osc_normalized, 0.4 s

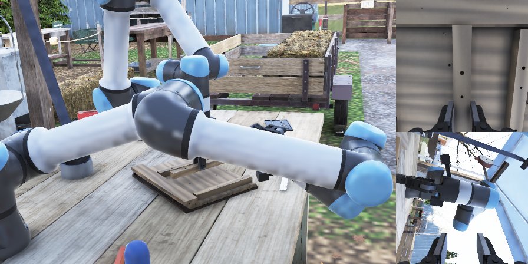R 603 -77 183, -79 54 29, 8 -38 92, 36. L 407 23 70, 0 0 -100, -80 60 0, 18. Camera 804 -1100 524, -32 90 -30, 95 32 -5

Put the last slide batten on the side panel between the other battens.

[0.000, 0.000, 0.000, 0.000, 0.000, 0.000, 0.16, 0.080, -0.070, -0.078, -0.011, 0.000, 0.001, 1.00]
